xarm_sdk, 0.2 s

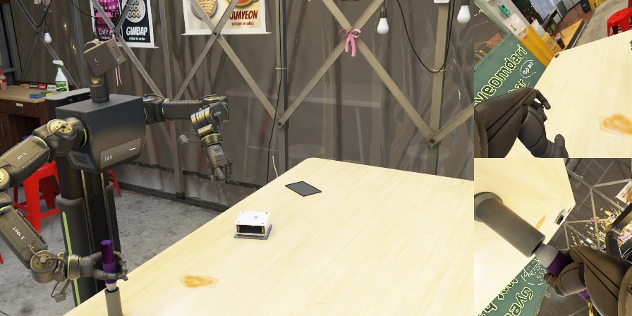R 536 -414 145, 97 16 -16, -18 98 -6, 0, tips 14 41 101, 19 41 105, 5 37 102, -10 38 102, -23 51 91. L 602 -72 295, 0 0 -100, -86 51 0, 31, tips 13 -9 91, 13 -69 92, 5 -37 63, -8 -33 55, -18 -33 50. Base. Camera 1455 -1193 837, -54 78 -31, 83 56 -5
right.set_servo_cartesian([536.0, -414.1, 144.8, -159.3, 80.0, -149.5])
right.set_gripper_position(0)
right.move_thumb(13.8, 40.8, 100.8)
right.move_index(18.7, 41.2, 104.8)
right.move_middle(5.1, 37.3, 102.0)
right.move_ring(-10.5, 37.8, 102.1)
right.move_little(-23.5, 51.1, 91.2)
left.set_servo_cartesian([602.0, -71.6, 294.5, -179.8, 0.2, -120.3])
left.set_gripper_position(330)
left.move_thumb(12.8, -9.3, 90.8)
left.move_index(13.2, -69.3, 91.7)
left.move_middle(5.2, -37.0, 62.7)
left.move_ring(-8.3, -33.4, 55.4)
left.move_little(-17.9, -33.0, 50.1)
base.move(0.0, 0.0, 0.0)

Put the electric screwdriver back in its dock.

right.set_servo_cartesian([535.2, -413.8, 142.1, -159.6, 79.8, -149.8])
right.set_gripper_position(5)
right.move_thumb(9.8, 65.8, 84.8)
right.move_index(14.8, 16.8, 89.7)
right.move_middle(4.0, 33.2, 99.4)
right.move_little(-23.3, 50.4, 91.2)
left.set_servo_cartesian([601.6, -71.6, 294.7, -179.9, 0.1, -120.3])
left.set_gripper_position(326)
left.move_thumb(12.9, -9.3, 90.5)
left.move_index(13.1, -69.4, 91.7)
left.move_middle(5.2, -36.9, 62.6)
left.move_ring(-8.4, -33.5, 54.9)
left.move_little(-17.8, -33.0, 49.6)
base.move(0.0, 0.1, 0.0)
